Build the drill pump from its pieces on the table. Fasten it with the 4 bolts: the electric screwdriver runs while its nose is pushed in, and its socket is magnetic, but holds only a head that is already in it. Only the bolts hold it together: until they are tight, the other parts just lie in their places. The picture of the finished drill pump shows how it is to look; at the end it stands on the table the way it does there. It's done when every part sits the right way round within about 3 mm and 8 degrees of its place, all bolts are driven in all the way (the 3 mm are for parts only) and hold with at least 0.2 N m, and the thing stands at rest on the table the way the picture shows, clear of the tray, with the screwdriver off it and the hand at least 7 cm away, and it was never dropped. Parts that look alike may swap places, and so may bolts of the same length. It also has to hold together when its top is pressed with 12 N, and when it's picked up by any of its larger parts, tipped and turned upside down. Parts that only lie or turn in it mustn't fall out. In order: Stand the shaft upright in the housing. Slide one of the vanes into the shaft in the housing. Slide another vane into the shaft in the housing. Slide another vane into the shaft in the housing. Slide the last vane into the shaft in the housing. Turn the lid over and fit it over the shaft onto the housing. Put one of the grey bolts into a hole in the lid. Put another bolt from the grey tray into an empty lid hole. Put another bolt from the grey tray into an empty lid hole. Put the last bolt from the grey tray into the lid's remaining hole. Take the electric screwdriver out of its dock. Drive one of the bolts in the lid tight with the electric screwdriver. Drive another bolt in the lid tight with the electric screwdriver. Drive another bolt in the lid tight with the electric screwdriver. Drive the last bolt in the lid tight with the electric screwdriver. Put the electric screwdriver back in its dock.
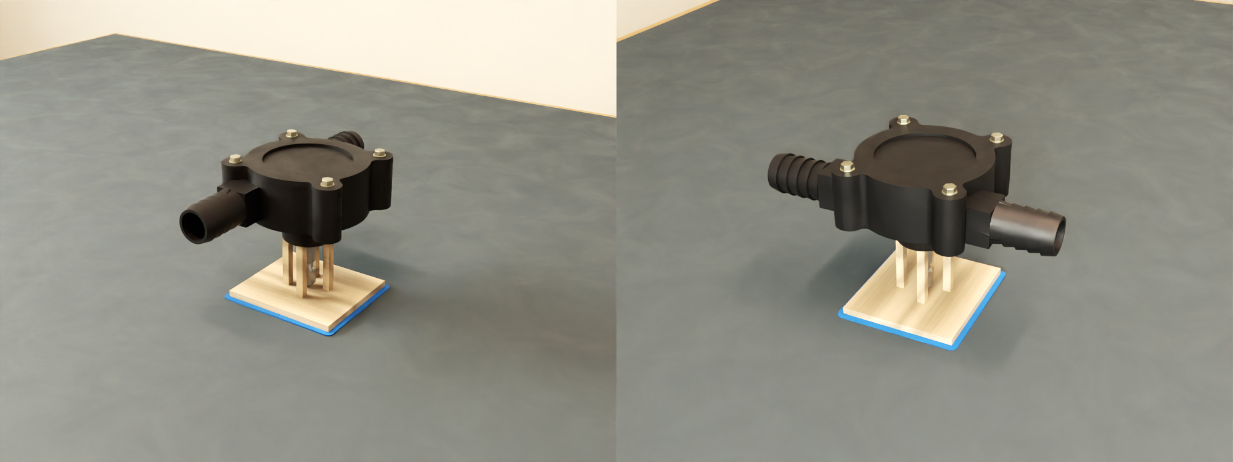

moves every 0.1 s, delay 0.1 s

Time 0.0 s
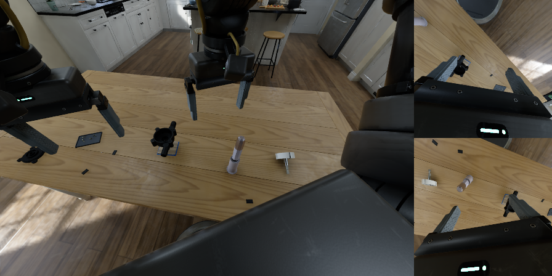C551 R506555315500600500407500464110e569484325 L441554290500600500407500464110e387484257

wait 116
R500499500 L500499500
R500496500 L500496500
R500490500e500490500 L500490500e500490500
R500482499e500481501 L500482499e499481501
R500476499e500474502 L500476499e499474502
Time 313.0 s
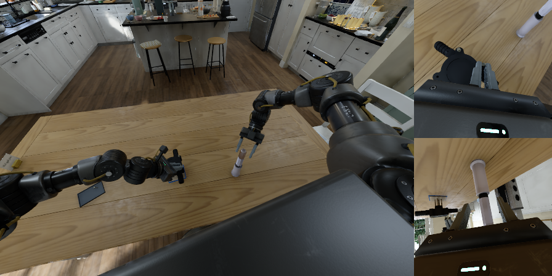C551 R545649342462564433587500450060e596561344 L467650325550575545567499426008e375587271

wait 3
L500502500
L500504500
L501504499
L500503499
L500502500
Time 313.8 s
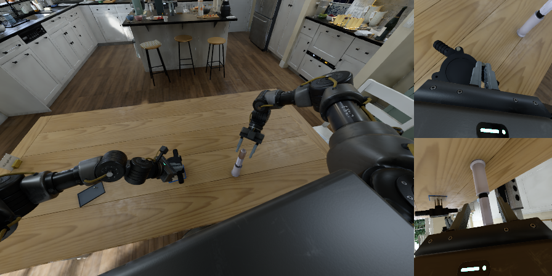C551 R545649342462564433587500450060e596561344 L468651325550575544567499426008e375588271

L500503500
L500503500
L500503500
L500503500
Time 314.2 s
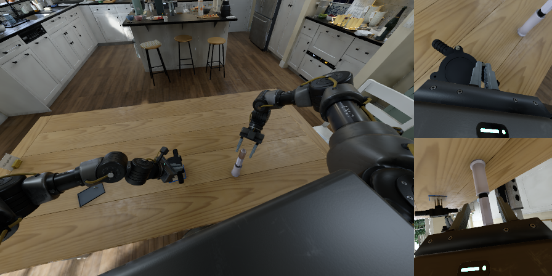C551 R545649342462564433587500450060e596561344 L468652325550575545567500426008e375589270

L500503499
L500500500
L500498500
hold
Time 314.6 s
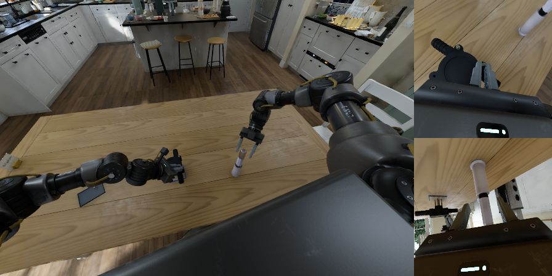C551 R545649342462564433587500450060e596561344 L468653325550575545567499426008e375590270

hold
hold
hold
hold
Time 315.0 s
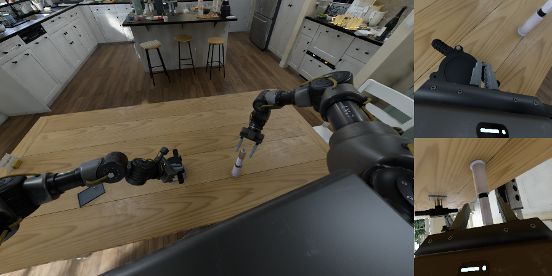C551 R545649342462564433587500450060e596561344 L468653325550575544567499426008e375589270

L500501499
hold
L500502499
L500502499
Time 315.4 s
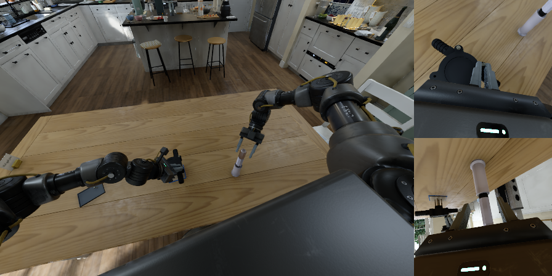C551 R545649342462564433587500450060e596561344 L468653325550574545567500426008e375590270

L500502499
hold
L501502500
hold
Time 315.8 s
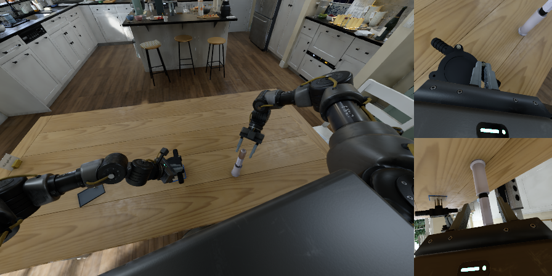C551 R545649342462564433587500450060e596561344 L467653325550574545567500426008e375590270

hold
L500501500
hold
hold
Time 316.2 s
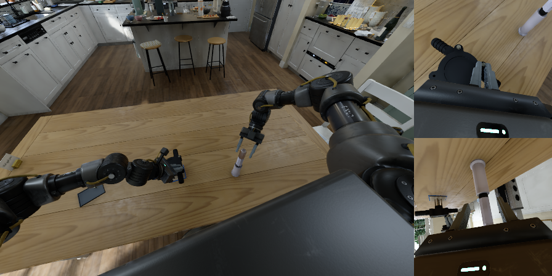C551 R545649342462564433587500450060e596561344 L468653325550574545567500426008e375590270

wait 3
Le503514493
hold
L500501500500499500500
hold
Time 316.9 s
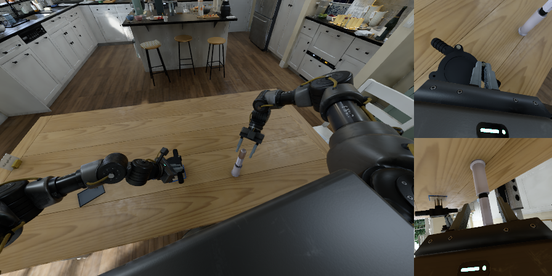C551 R545649342462564433587500450060e596561344 L467653325550574545567500426008e375593268

hold
hold
hold
L500501500500500500514
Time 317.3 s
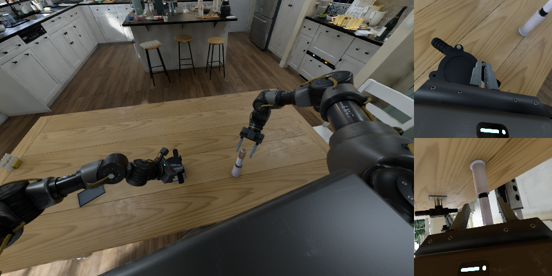C551 R545649342462564433587500450060e596561344 L467653325549574545568500426008e375593268

L500501500500500500506
hold
hold
L499500499
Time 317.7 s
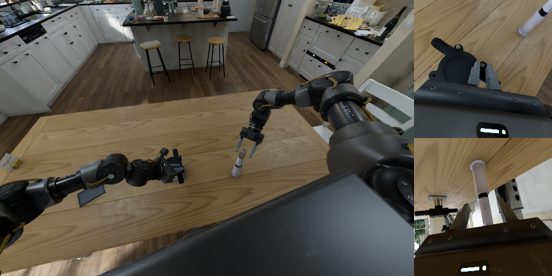C551 R545649342462564433587500450060e596561344 L467653325549574545568500426014e375593268

L496495496
L492491493
L491488492
L492490492
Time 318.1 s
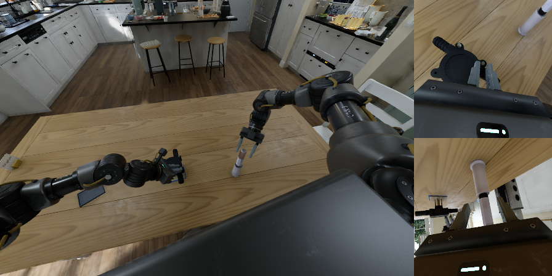C551 R545649342462564433587500450060e596561344 L466652323549574545568500426014e374592267

L495494496
hold
hold
hold
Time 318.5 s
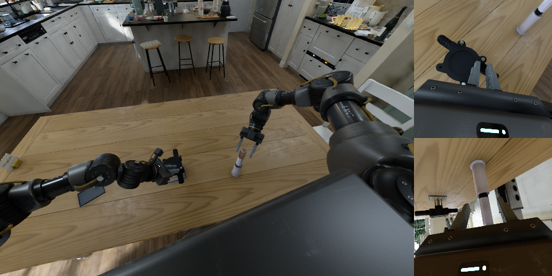C551 R545649342462564433587500450060e596561344 L464649322549574545568500426014e371590265

hold
hold
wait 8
L499499500
L495498499498498500500
